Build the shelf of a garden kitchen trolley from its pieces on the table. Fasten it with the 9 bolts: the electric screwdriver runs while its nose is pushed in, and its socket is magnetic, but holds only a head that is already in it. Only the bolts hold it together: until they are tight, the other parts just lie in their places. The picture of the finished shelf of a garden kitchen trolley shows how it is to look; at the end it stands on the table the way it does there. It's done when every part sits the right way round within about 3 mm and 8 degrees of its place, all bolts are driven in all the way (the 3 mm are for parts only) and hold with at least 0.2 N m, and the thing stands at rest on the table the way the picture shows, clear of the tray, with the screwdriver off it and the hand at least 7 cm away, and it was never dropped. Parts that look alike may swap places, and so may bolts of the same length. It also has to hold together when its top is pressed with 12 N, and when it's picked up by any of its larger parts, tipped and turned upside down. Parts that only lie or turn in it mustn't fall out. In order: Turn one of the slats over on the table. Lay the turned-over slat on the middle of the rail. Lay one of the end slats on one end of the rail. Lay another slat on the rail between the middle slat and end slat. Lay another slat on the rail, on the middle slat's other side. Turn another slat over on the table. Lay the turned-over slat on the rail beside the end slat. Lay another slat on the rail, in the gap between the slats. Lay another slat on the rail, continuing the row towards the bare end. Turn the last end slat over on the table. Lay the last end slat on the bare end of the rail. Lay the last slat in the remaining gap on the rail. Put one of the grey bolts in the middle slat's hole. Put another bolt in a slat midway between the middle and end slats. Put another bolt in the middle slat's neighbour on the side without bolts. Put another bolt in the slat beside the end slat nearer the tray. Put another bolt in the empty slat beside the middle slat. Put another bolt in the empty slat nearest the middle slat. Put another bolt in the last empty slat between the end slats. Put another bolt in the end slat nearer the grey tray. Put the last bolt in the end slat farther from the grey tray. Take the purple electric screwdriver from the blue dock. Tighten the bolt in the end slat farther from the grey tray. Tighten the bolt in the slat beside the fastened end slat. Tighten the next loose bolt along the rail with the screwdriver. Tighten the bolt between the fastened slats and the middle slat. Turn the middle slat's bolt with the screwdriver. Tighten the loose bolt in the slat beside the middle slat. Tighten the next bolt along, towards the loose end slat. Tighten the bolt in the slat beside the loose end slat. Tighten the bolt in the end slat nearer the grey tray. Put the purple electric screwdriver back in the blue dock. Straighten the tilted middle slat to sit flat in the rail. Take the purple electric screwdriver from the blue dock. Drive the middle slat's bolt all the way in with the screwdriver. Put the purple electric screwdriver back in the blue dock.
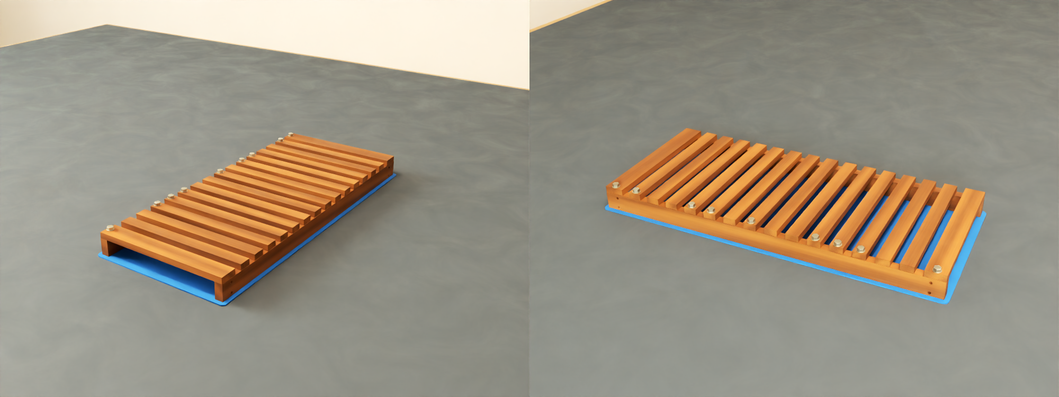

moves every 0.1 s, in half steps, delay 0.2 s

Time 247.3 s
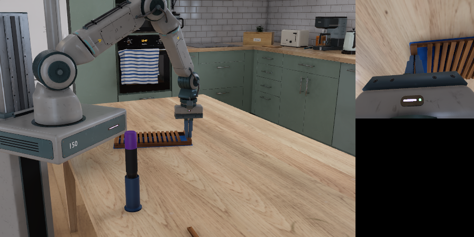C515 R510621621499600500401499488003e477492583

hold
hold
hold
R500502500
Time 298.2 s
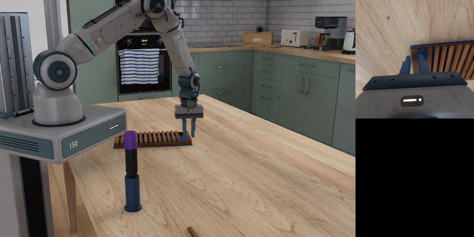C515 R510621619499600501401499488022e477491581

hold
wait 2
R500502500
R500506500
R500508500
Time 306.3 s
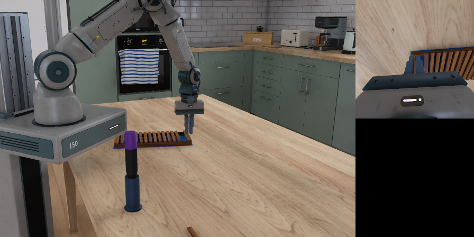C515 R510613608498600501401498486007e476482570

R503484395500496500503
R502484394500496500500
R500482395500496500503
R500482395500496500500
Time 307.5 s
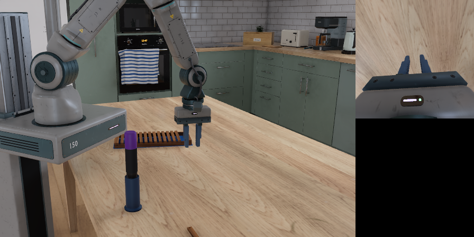C515 R511604540498600501403499477027e469470524

R504504391499496499503
R503504392500496500500
R503506392500496500503
R500510392500496500500
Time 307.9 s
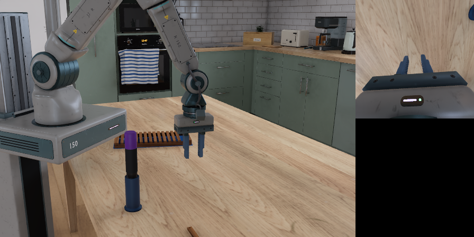C515 R511605516499600501403499474033e466472510

R501514391500496500503
R501518388500496500500
R501518388499496499500
R502518394499496499500
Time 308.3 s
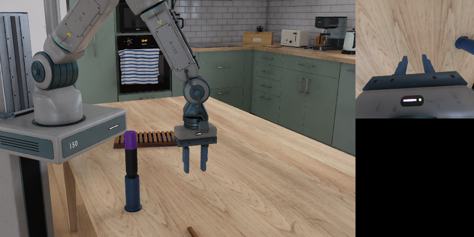C515 R512607493498600501404499471039e463477495

R502518397499496501507
R506518395
R506518398499498499500
R502514411499498499500
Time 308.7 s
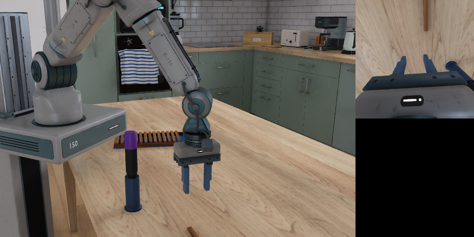C515 R512611470498600501405498468046e460485483

R500512428500498500500
R500508448500498500500
R501506467
hold
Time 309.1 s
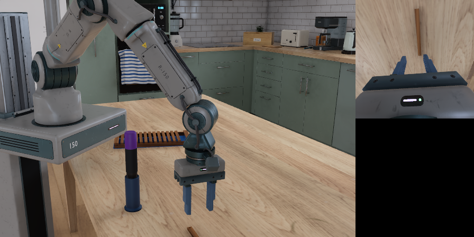C515 R512614453498600501406498467046e457493474

R500500497
hold
hold
hold
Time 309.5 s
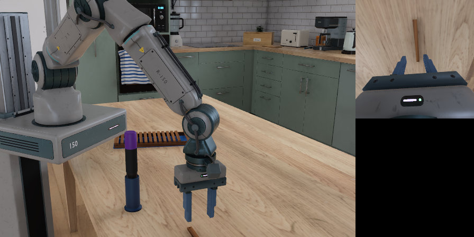C515 R512615449498600501406499466046e457493474

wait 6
R500500500500500500497
R501504496500500500507
R503510489500500500493
R506518476
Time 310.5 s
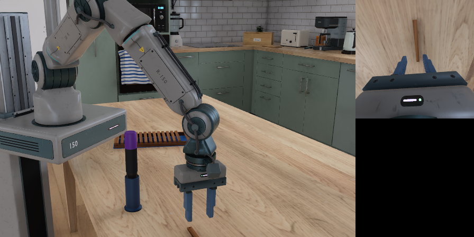C515 R512615449498600500406499466043e457494474

R509524462500498500491
R509532456
R510536454499500499496
R509534462499500499500
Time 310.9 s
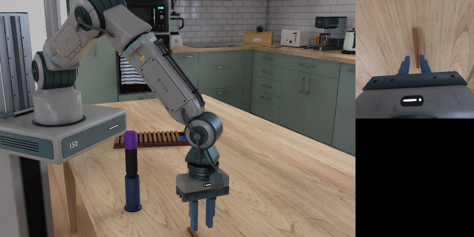C515 R514620442498600501406498465027e458501470

R505528472
R502522483
R501518493
R501510499
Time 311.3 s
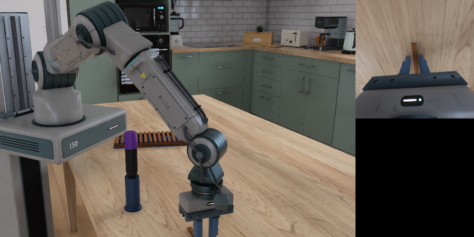C515 R515626436498600500406499466023e459508467

R500506500
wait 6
R500498500
R500494500
hold
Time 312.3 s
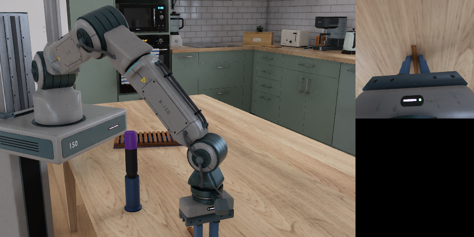C515 R515627436499600500406499465023e459509466

hold
hold
hold
hold
hold
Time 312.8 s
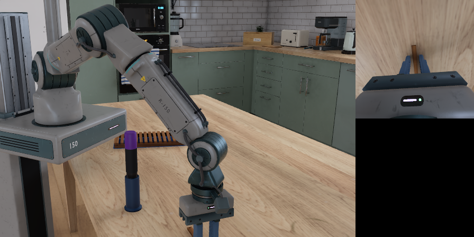C515 R515627436499600500406499466023e459509467

R500500500500500500486
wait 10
R500498500
R500492500
R499484501
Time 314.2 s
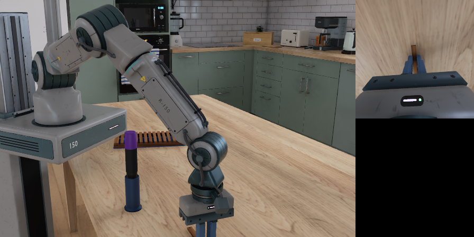C515 R515627436499600500406499465011e459509467

R497472503
R497462511
R498460528
R497464550
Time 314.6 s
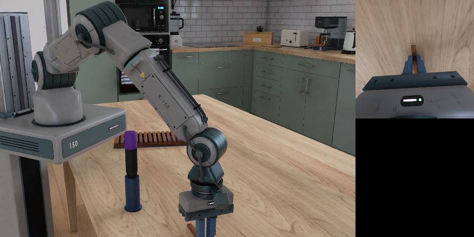C515 R515622436499600500406499466011e457504468

R496470574500502500500
R497476591
R497482599501502501500
R494486602501504501500
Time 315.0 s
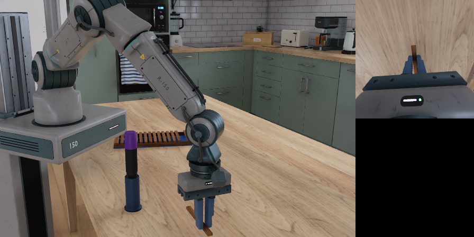C515 R514615448499600500406499466011e458493474

R493488601
R494488599500502500500
R495488601500502500500e520464560
R496488603500504500500
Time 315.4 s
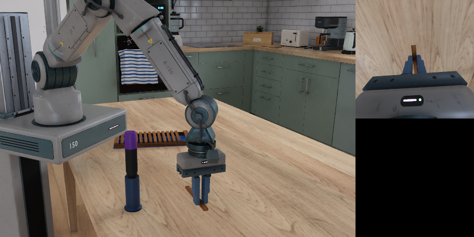C515 R513612470499600500405499468011e461485485

R496486603
R494484602501504501500
R494484602501504501500
R494484602500504500500
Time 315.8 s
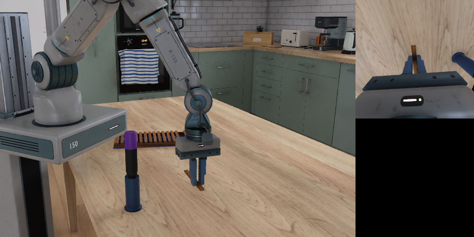C515 R512610492499600500404499470011e465477499

R493488603500504500500
R491490605
R493492606501504501500
R491494605501504501500
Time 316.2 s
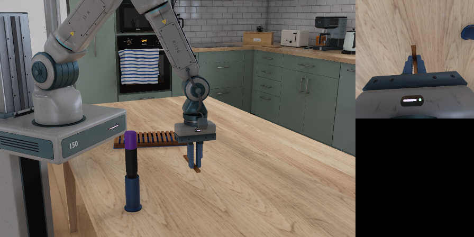C515 R511607514499600500404499473011e467472513

R490496604500504500500
R488498602500504500500
R491502602500506500500
R491508602
